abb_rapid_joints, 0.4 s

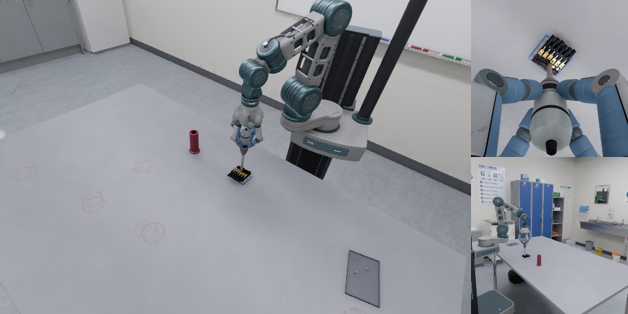R joints 38 2 -14 142 0 52 72, 361 -241 178, 1 0 -100, -37 -93 -1, 28, tips 0 -24 155, 24 0 155, 0 23 154, -23 0 154. Torso joints 573. Base. Camera 1090 -16 785, -70 -24 -67, -39 92 7
MoveAbsJ [37.9,2.0,-14.4,142.3,-0.4,51.9,72.1], vmax, fine, tool0;
g_MoveTo 27.8;
Set_thumb [0.0,-23.9,154.8];
Set_index [23.9,0.0,154.8];
Set_middle [0.0,23.0,154.3];
Set_ring [-23.4,0.0,154.4];
Set_torso [573.3];
Set_base [0.0,0.0,0.0];

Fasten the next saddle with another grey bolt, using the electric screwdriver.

MoveAbsJ [37.9,2.0,-14.0,142.5,-0.2,51.4,72.0], vmax, fine, tool0;
g_MoveTo 13.3;
Set_thumb [0.0,-6.2,145.8];
Set_index [-11.1,3.0,129.8];
Set_middle [-1.0,-9.7,133.4];
Set_ring [11.6,3.0,130.3];
